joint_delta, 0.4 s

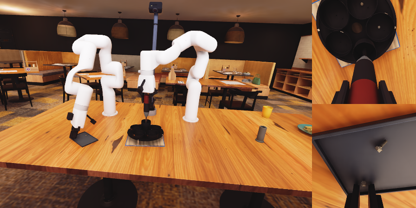R joints -5 10 -6 147 -58 12 91, 474 -390 32, 24 -24 -94, 71 71 0, 11. L joints 86 -10 -33 127 -6 63 40, 323 7 222, -2 2 -100, -26 -97 -1, 37. Camera 1243 126 488, -95 -6 -30, -8 100 4

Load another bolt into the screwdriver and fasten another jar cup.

R502507496497488496511495 L500503499503503498498463
